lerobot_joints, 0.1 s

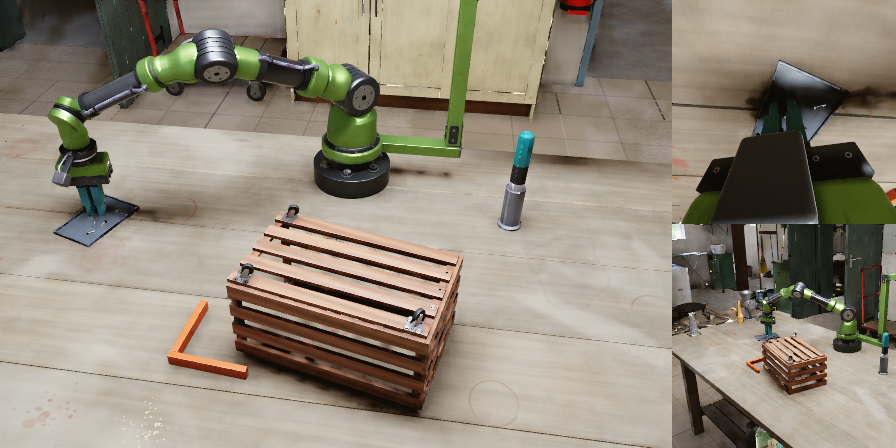R joints 48 61 -37 65 14 75 59, 217 -508 15, -1 -1 -100, -26 97 0, 11. Camera 1207 175 805, -78 -14 -61, -17 99 -1
{"j1.pos": 47.9, "j2.pos": 60.9, "j3.pos": -37.0, "j4.pos": 65.3, "j5.pos": 14.4, "j6.pos": 75.4, "j7.pos": 59.3, "grip.pos": 12}

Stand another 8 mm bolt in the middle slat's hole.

{"j1.pos": 47.9, "j2.pos": 60.8, "j3.pos": -37.0, "j4.pos": 65.3, "j5.pos": 14.4, "j6.pos": 75.5, "j7.pos": 59.3, "grip.pos": 11}
